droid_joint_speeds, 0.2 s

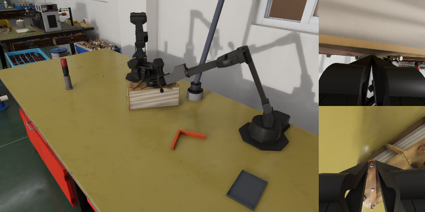R joints 54 2 105 0 72 26, 272 -178 137, 1 2 -100, -46 89 1, 12. L joints 59 29 87 77 43 -99, 245 -104 136, -27 -85 -46, 96 -29 -1, 0. Camera 1002 781 664, -58 -64 -50, -74 67 1

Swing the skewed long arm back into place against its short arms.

[0.00, 0.00, 0.00, 0.00, 0.00, 0.00, 0.97, 0.00, 0.00, 0.00, 0.00, 0.00, 0.00, 1.00]
